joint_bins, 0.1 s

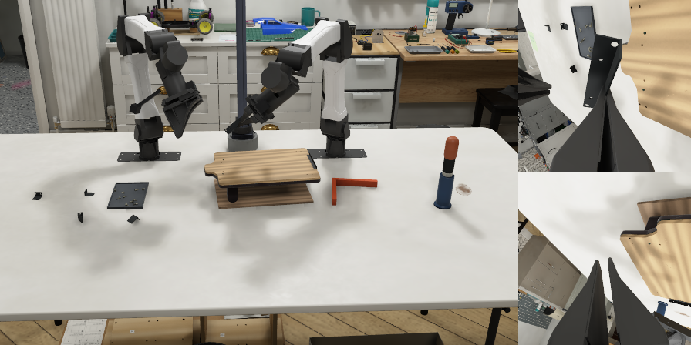R joints 25 -19 110 51 83 -58, 352 -180 201, 50 37 -78, -86 18 -47, 8. L joints 34 8 91 50 50 27, 297 -11 203, -3 -75 -66, 31 62 -72, 0. Camera 1876 -40 835, -90 5 -44, 5 100 0

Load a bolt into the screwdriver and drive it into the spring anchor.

120 131 128 128 129 143 27 133 133 122 131 137 133 0
